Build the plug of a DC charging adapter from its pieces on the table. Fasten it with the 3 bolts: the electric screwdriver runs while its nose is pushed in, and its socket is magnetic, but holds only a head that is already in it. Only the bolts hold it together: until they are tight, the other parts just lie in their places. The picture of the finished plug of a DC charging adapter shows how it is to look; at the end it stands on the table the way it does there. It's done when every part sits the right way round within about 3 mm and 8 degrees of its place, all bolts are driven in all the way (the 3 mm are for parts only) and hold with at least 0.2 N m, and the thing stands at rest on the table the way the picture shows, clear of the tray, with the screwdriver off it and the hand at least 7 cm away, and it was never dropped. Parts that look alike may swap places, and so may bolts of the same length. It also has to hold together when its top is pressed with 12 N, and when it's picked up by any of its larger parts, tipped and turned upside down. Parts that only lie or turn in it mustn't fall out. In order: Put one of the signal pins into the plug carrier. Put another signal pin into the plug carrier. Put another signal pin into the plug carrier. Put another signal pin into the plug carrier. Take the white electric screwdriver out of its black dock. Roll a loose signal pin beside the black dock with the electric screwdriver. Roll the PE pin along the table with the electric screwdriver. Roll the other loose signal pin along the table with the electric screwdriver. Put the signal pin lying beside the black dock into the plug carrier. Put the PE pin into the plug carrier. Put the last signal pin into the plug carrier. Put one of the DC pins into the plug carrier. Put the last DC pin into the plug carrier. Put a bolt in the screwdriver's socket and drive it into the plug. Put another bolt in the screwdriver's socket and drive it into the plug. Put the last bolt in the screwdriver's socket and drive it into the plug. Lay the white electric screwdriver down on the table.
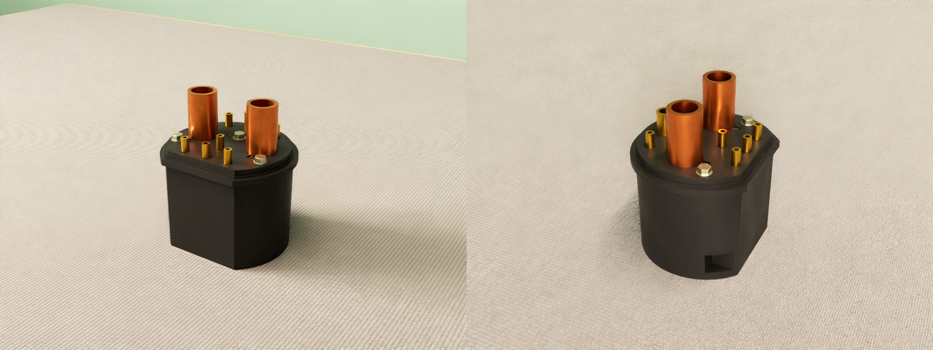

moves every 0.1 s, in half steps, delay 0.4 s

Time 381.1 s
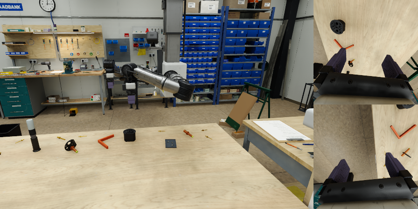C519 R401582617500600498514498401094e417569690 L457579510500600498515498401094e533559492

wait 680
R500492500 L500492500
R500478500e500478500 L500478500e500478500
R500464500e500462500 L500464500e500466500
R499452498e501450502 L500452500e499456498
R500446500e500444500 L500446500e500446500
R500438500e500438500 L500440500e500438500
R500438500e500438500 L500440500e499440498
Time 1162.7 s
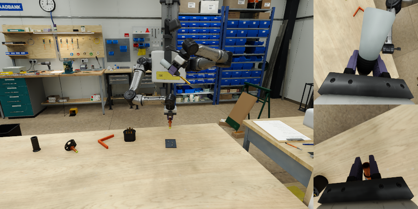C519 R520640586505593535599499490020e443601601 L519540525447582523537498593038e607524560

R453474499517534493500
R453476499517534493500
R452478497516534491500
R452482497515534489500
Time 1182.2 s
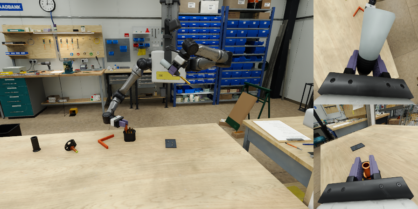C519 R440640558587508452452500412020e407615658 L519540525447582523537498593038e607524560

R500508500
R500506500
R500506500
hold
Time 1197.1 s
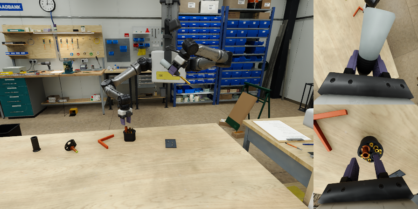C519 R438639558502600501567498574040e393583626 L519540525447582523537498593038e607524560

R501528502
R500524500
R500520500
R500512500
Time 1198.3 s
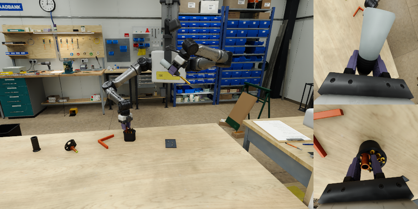C519 R438649559502600501567498574029e395587627 L519540525447582523537498593038e607524560

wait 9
R502500499500494500500
R502500499500488500500
R502500499500480500500
R500500500500468500500
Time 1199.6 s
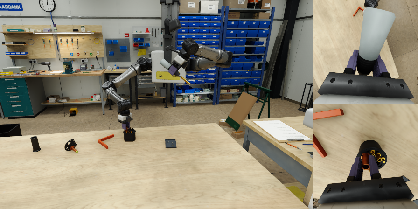C519 R438649558501600501567498574020e395587627 L519540525447582523537498593038e607524560

R500498500499456498500
R502498499499444498500
R502498499500432500500
R502498499500424500500
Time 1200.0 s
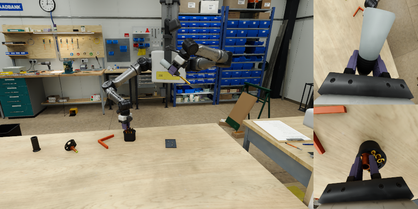C519 R438649558501600501558499581020e395587627 L518540525447582523537498593038e607524560

R502498499500420500500
R502500499500420500500e495480491
R502498499500428500500
R500498500502436499500
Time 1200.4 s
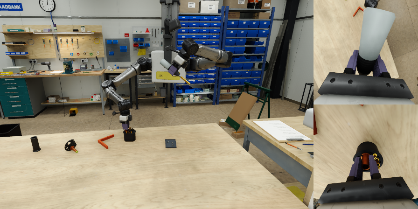C519 R438649559501600501517499599020e395585626 L518540525447582523537498593038e607524560

R500500500500448500500
R500500500500460500500
R500498500500472500500
R500498500500482500500
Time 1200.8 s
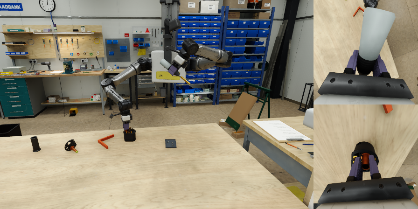C519 R438649559499600501461498592020e394581625 L518540525447582523537498593038e607524560

hold
hold
hold
hold
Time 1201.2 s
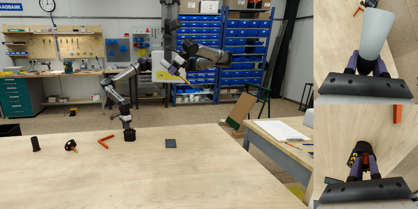C519 R438649559499600501438498578020e393580624 L519540525447582523537498593038e607524560

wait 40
R502500499500500500515
R502500499502500499508
hold
hold
hold
hold
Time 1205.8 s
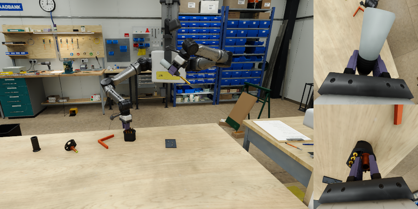C519 R438649559499600501436498577020e393580624 L519540525447582523537498593038e607524560

hold
hold
hold
hold
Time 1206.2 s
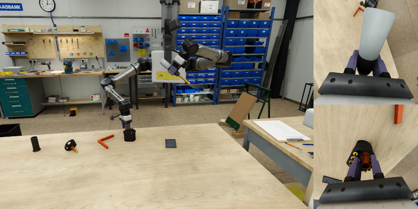C519 R439649559499600502436498577028e394580624 L519540525447582523537498593038e607524560

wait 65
R499498498
R500488500
R500476500
R499458498
R497446499
R497452499
R499468498
R501484497
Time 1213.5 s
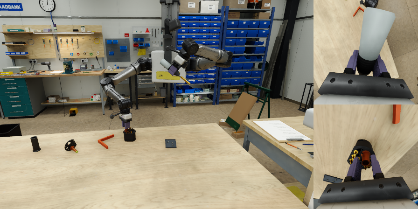C519 R439646560499600502436498577028e393579624 L519540525447582523537498593038e607524560

hold
R500500500
hold
hold
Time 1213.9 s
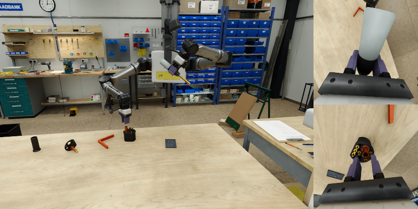C519 R438637559499600502436498577028e391575624 L519540525447582523537498593038e608524560

hold
B503502500
B511504500
B523507500
B535512500
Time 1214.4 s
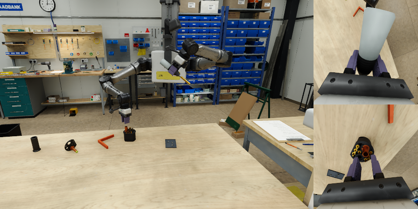C519 R438637559499600502436498577028e391575624 L519540525447582523537498593038e607524560

B544516500
B552518501
B557519501
B560521500
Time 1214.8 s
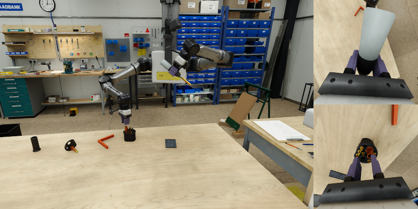C519 R439637553499600502436498577028e391575619 L519541519447582523537498593038e608524555

B561521500
B560520500
B556519501
B550518500
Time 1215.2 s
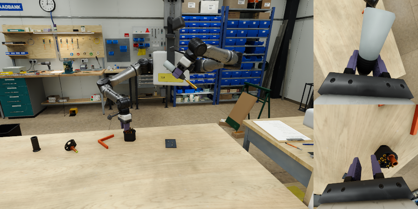C519 R442637528499600502436498577028e395575597 L523540494447582523537498593038e611524533

B542515500
B533511500
B522507501
B511503500
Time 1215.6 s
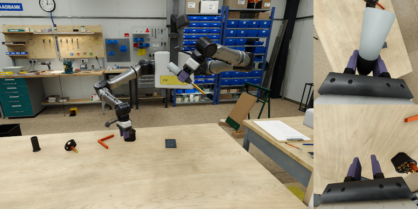C519 R446636501499600502436498577028e398575569 L527540467447582523537498593038e615524506

hold
hold
hold
hold
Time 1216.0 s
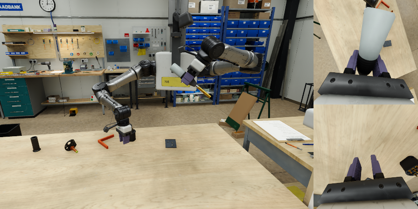C519 R448636487499600502436498577028e401575553 L529540453447582522536498593038e617524490

hold
hold
hold
hold
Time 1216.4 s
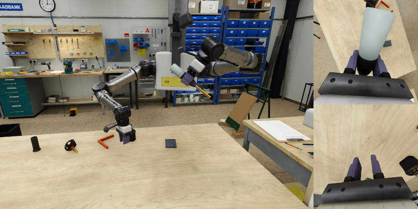C519 R448637488499600502436498577028e401575553 L529540454447582523537498593038e617524489

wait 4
L499500498
R499498498 L499504498
Re497506499 L500510500
L500514500
Re496514500 L500516500e500522500
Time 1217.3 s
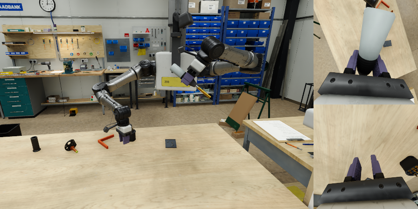C519 R448637488499600502436498577028e401575553 L529540454447582523537498593038e617524489

L500518500
Re496520500 L502526499e500530500
Re493520499 L502528499
Re493524499 L502534499
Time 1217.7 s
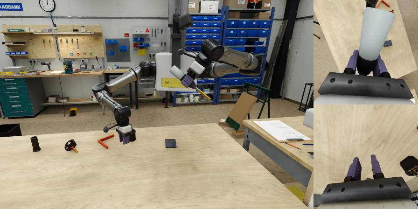C519 R448636488499600502436498577028e400576553 L528543454447582523537498593038e617526489

R500496500e495522498 L500532500
Re495522498 L500534500
Re495524498 L500538500
Re495526498 L500540500
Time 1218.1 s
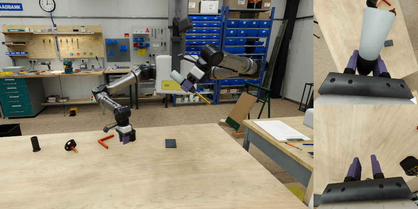C519 R448637488499600502436498577028e399579553 L529549454447582523537498593038e617532489

Re496526497 L499542498
Re496526497 L499542498
Re496526497 L502542499
Re498528497 L502542499
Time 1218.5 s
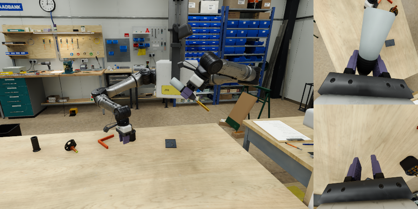C519 R448636488499600502436498577028e398584552 L528557454447582523537498593038e617541489

Re498528497 L500542500e501542502
Re497526495 L500542500e500542500
Re497524495 L500540500e500542500
Re498524497 L502538499e500540500
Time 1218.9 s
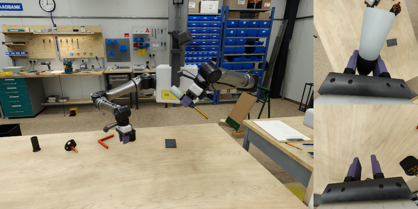C519 R448636488499600502436498577028e397590552 L528567454447582523537498593038e617550489

Re500524496 L502536499e500538500
Re500522496 L502534499
L500530500
R500502500e500518496 L499526498e498528501
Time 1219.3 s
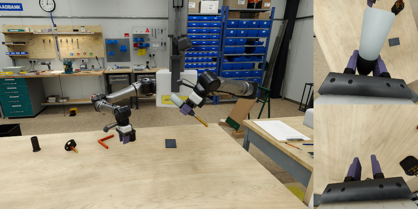C519 R448636488499600502436498577028e397596551 L528576454447582523537498593038e617560489

L499524498
Re500520496 L500524500e498528501
L500516500
L502516499
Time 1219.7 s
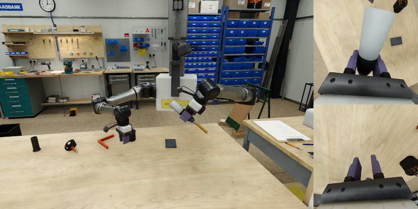C519 R448636488499600502436498577028e396600551 L529584454447582523537498593038e618567489

Re499506498 L502506499e498512501
R499504498 L502506499
L500502500
hold
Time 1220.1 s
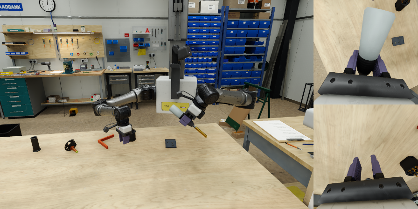C519 R448637488499600502436498577028e396604550 L528590454447582523537498593038e617573489

hold
hold
hold
hold
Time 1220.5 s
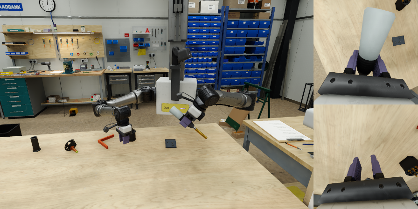C519 R448636488499600502436498577028e396604550 L529591454447582523537498593038e617574489

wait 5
R502500499500500500522
R498500501500504500500
R494500501500510500500
R487500505500520500500
R483498507498530501500
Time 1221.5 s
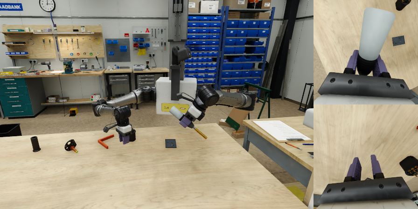C519 R448637488499600502436498577028e396604550 L528591454447582523537498593038e617575489

R480498509498536501500
R478498510500538500500
R478500510501538502500
R478500510501538502500
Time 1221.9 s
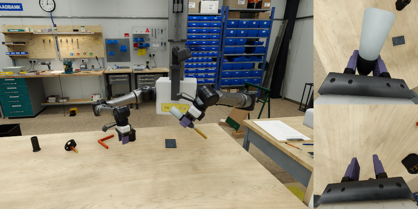C519 R446637489499600502445498584041e396604551 L528591454447582523537498593038e617575489

R478500510500536500500
R478500510500536500500
R477500508499538503500
R477498508499538503500
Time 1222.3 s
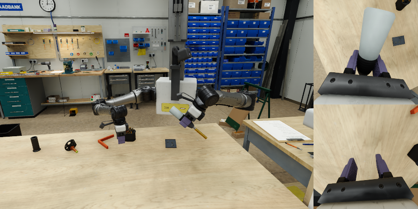C519 R442636491499600502471498596050e393604555 L528591454447582523537498593038e617575489

R478498510500538500500
R480498509500538500500
R480498509501536502500
R480498509501536502500
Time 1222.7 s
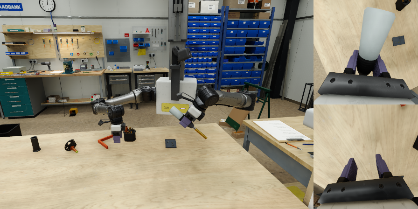C519 R437636493499600502499498600050e391604559 L528591454447582523537498593038e617575489

R478500510500538500500
R479500512500538500500
R479500512501536502500
R481500511501536502500
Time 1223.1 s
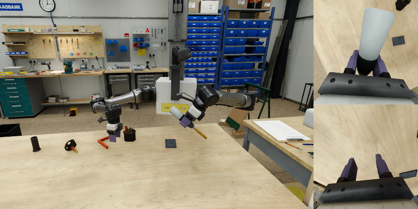C519 R432636495499600502527498596050e390604562 L528591454447582523537498593038e617575489

R480498509501538502500
R478498510500538500500
R478498510500538500500e492490518
R480498509501538502500
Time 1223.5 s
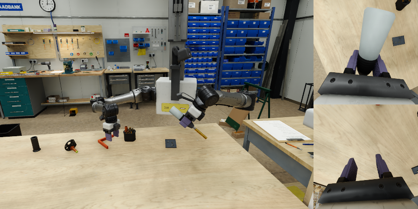C519 R427636497499600503552498585050e388604566 L528591454447582523537498593038e617575489

R478498510501536502500
R478498510500536500500
R478498510500538500500
R480498509501538502500
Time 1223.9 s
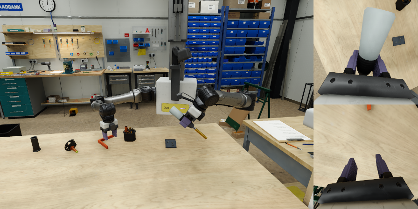C519 R423635500499600503575498566050e387603570 L528591454447582523537498593038e617575489

R480500509503536501500
R479500507502538499500
R477500508500538500500
R478498510500538500500
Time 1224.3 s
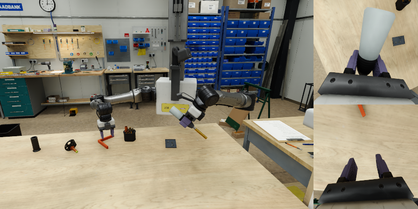C519 R418635502500600504590498543050e385602574 L528591454447582523537498593038e617575489

R479498512500536500500
R481498511501536502500
R480500509503538501500
R480500509502538499500
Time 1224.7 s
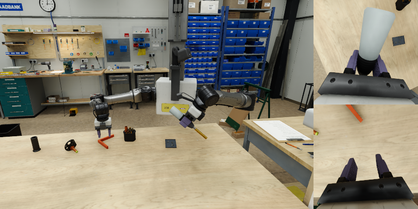C519 R413635504501600505599498516050e384601577 L528591454447582523537498593038e617575489

R478500510500538500500
R478500510500538500500
R480500509502536499500
R480498509502536499500
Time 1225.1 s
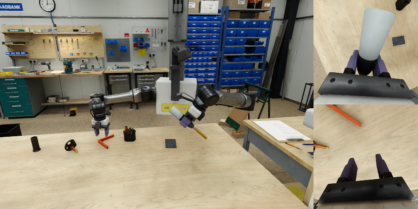C519 R408635506502600505599498487050e383601580 L528591454447582523537498593038e617575489

R480498509500538500500
R479498507500538500500
R477500508502538499500
R478498510502538499500
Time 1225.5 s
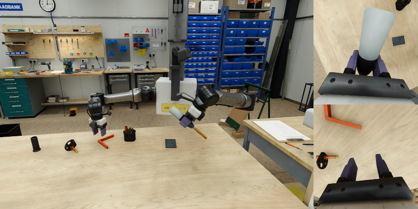C519 R404635509504600505592498460050e383600584 L528591454447582523537498593038e617575489

R480498509500536500500
R478498510500536500500
R479500512502538499500
R478500510502538499500
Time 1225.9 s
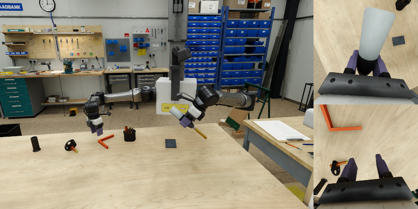C519 R399635511506600504576498436050e382599588 L528591454447582523537498593038e617575489

R475502509501536497500
R472504511501536497500
R470506512503538496500
R467506511503538494500
